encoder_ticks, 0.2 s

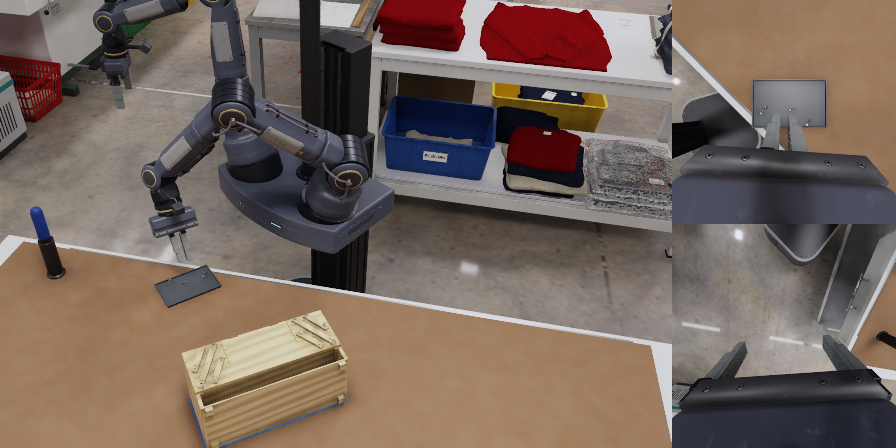R joints 81 -11 28 102 -7 72 -7, 235 -489 311, 0 0 -100, 71 71 0, 110. L joints -40 64 3 89 135 -63 144, 417 -39 73, 12 40 -91, 93 -36 -3, 10. Torso joints 506. Base. Camera 1134 1082 1186, -60 -51 -62, -66 75 2
2974,1920,2365,3204,1969,2871,1969,110,1587,2781,2084,3059,3583,1327,3687,10,506,0,0,2048

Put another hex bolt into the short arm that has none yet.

2974,1920,2365,3204,1969,2872,1969,110,1596,2829,2072,2968,3666,1231,3751,10,506,0,0,2048
